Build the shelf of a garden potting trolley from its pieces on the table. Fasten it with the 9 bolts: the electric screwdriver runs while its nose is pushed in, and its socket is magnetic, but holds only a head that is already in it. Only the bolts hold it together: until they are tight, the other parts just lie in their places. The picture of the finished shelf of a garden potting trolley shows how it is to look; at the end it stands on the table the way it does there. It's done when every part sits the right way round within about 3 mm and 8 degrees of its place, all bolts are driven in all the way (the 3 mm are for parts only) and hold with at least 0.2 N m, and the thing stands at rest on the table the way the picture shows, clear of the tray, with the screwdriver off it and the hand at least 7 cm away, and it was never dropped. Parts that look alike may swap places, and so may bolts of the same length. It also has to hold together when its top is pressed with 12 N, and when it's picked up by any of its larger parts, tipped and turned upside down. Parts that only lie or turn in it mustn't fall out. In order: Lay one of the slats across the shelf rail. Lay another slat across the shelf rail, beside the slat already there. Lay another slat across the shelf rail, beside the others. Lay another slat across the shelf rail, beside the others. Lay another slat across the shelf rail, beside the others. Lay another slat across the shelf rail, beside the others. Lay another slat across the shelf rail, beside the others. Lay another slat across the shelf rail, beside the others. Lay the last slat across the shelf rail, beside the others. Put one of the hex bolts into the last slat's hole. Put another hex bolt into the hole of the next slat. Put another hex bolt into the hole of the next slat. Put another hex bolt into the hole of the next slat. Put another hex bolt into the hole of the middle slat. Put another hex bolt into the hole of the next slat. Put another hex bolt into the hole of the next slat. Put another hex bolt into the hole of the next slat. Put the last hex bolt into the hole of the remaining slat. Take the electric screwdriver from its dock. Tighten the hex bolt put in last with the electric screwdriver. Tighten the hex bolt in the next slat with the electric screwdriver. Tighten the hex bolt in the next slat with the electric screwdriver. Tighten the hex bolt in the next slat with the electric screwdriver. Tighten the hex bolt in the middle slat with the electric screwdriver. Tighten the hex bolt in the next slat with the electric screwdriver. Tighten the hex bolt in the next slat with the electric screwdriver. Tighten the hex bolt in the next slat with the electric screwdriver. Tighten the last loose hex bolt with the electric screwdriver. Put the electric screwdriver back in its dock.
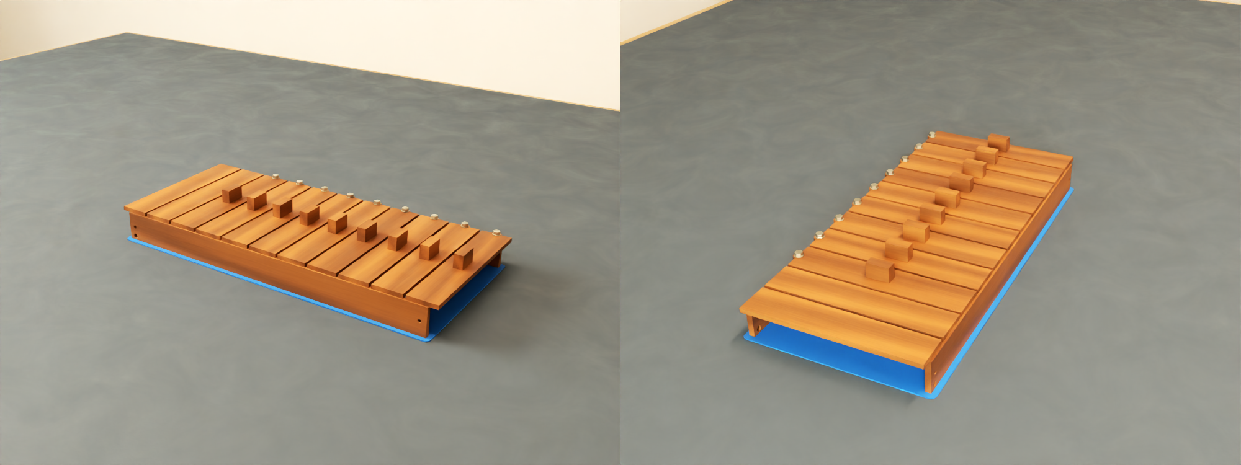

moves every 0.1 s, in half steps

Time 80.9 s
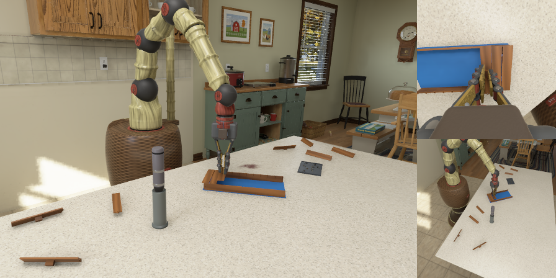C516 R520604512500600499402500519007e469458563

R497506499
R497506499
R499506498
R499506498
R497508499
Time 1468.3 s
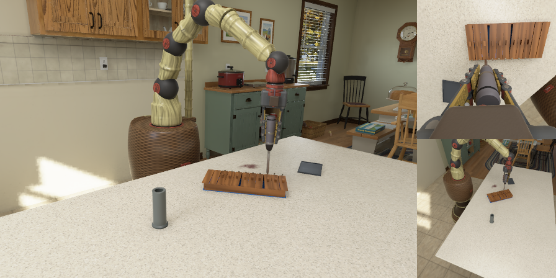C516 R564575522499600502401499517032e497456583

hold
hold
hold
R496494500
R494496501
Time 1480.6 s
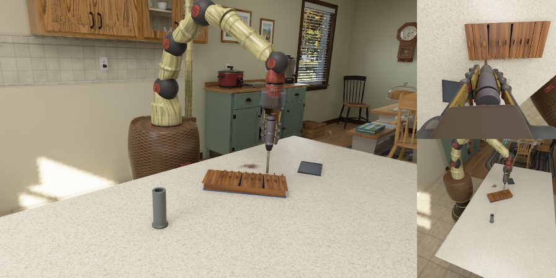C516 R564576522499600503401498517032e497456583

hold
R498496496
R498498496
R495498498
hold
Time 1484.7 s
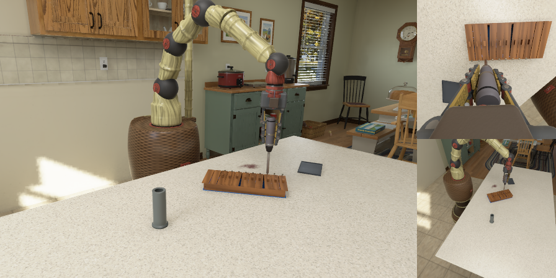C516 R564577521499600503401499517032e497457582

hold
hold
hold
R495504503
hold
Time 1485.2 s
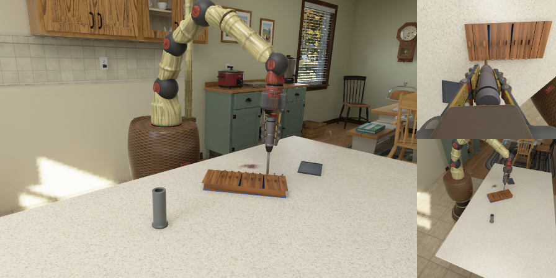C516 R564577521499600503401499517032e497457582

hold
R496504502
hold
hold
hold
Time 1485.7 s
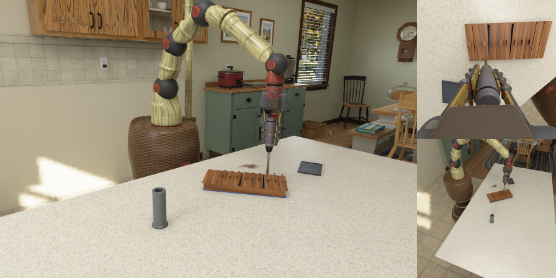C516 R564577521499600502401499517032e497457582

hold
R496504500
R496506500
hold
hold
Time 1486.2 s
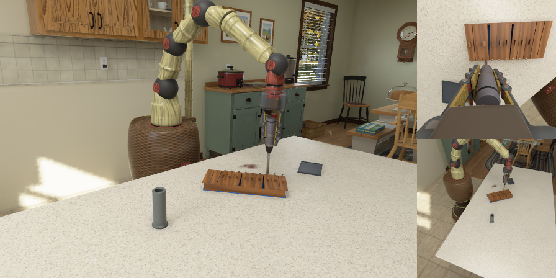C516 R564577521499600503401499517032e498457582

R496504502
hold
R496506502
hold
hold
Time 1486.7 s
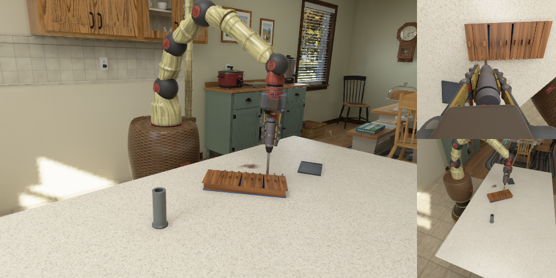C516 R564577521499600503401499517032e498457582

hold
hold
R495506503
hold
hold
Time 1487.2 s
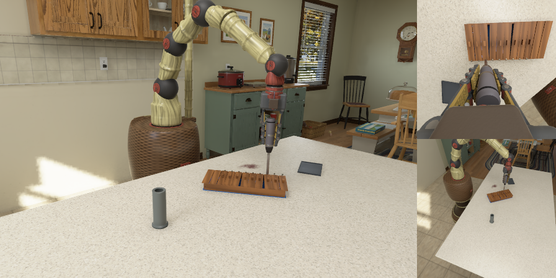C516 R564578522499600502401499517032e498457582

hold
hold
R496506502
hold
hold
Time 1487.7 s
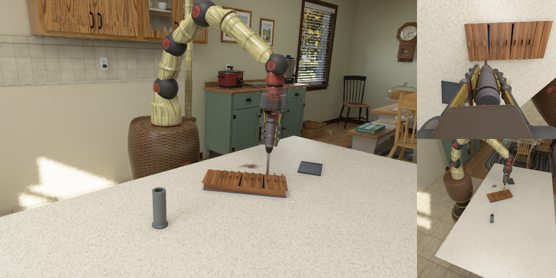C516 R564578522499600502401499517032e498457582

hold
R496506500
hold
hold
hold
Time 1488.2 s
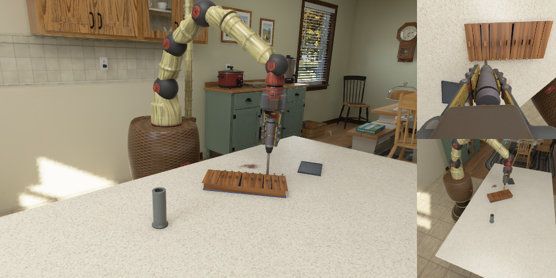C516 R564578521499600503401499517032e498457582

hold
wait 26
R495502503
R495496503499502498500
R488494502498502492500
R472496506496500480500
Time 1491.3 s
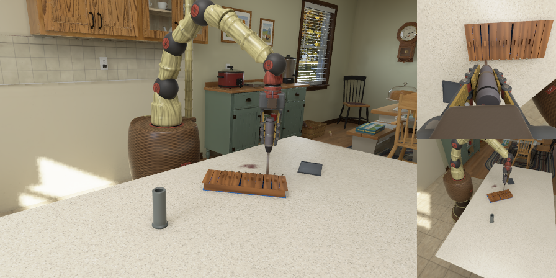C516 R563577522503600502402502518032e496456583

R455500509494500467500
R447502511492500461500
R447508511493500463500
R449512511496500468500
R459512508497500477500
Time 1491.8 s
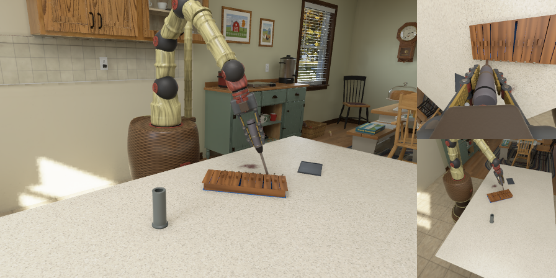C516 R551579524539592495410539516032e477448591

R474506507498500492500
R488502504499500503500
hold
hold
hold
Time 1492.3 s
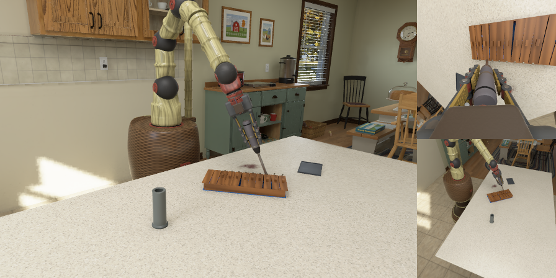C516 R549580524541591495410542516032e474448592

hold
hold
hold
hold
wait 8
R499500503
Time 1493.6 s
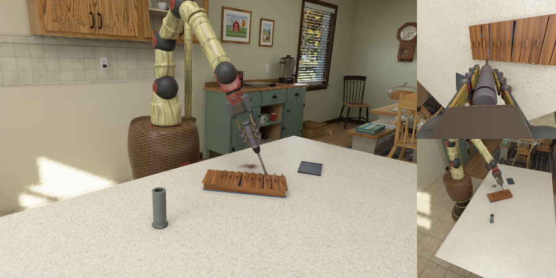C516 R549580524541591495411542516032e474448592

R498498501
R498494501
R498490501
R503484501500500504500
R517478498501500511500
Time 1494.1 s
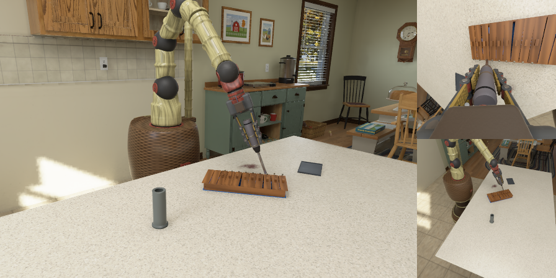C516 R549578524539592495409539516032e474448592

R531474495503500519500
R547478490505500527500
R558482489505500531500
R562484489505500534500
R558484489504500532500
